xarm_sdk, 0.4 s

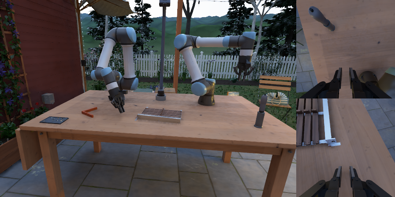R 517 -249 74, 18 40 -90, 95 -29 6, 19. L 338 573 290, -1 0 -100, -13 -99 0, 18. Camera 1563 51 470, -95 -11 -28, -11 99 1
right.set_servo_cartesian([517.3, -249.5, 74.3, 176.2, -25.9, 74.6])
right.set_gripper_position(189)
left.set_servo_cartesian([337.5, 572.9, 290.3, -179.9, 0.4, -7.5])
left.set_gripper_position(178)

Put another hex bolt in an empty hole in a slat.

right.set_servo_cartesian([538.0, -348.6, 72.6, 175.8, -33.5, 72.5])
left.set_servo_cartesian([337.7, 572.6, 290.4, -179.8, 0.5, -7.5])
